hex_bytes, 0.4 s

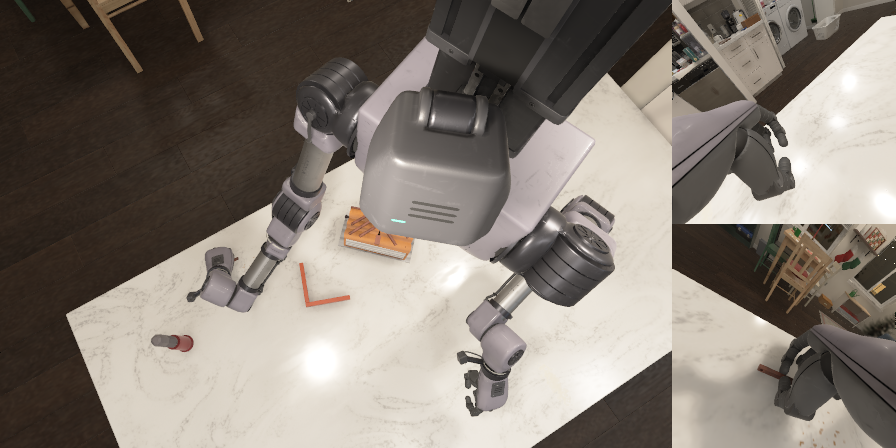R -352 1348 271, 0 100 0, -30 0 95, 0, tips 16 38 107, 22 54 109, 5 45 63, -12 43 56, -28 40 51. L 326 1214 -74, -19 98 0, -16 -4 99, 6, tips 15 -32 108, 22 -61 110, 5 -43 74, -11 -40 66, -27 -38 59. Base. Camera 1358, 0 96 29, 100 0 0

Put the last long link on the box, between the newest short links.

74765E6D9A1067D9EFFFF800800800800800800800800800800800800800800800AED8858F473AAF990DEE17FF8157FF8027F4801800800800800800800800800800800800800
